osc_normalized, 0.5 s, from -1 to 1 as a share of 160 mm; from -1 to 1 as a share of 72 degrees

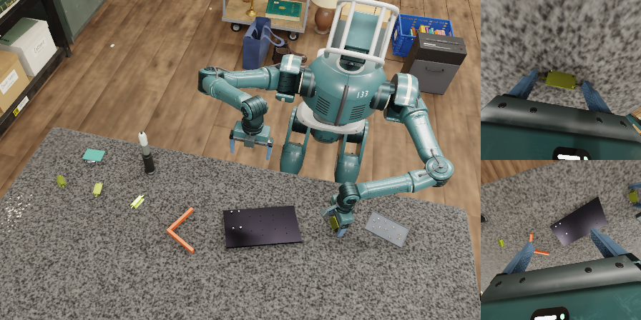R 429 -281 322, 0 0 -100, 0 100 0, 110. L 440 73 13, 0 -1 -100, -92 -40 1, 86. Base. Camera 1271 -156 1359, -61 -11 -79, -22 97 3

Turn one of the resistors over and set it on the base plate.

[0.000, 0.000, 0.000, 0.000, 0.000, 0.000, -1.00, 0.000, 0.000, 0.000, 0.000, 0.000, 0.000, -0.45, 0.000, 0.000, 0.000]
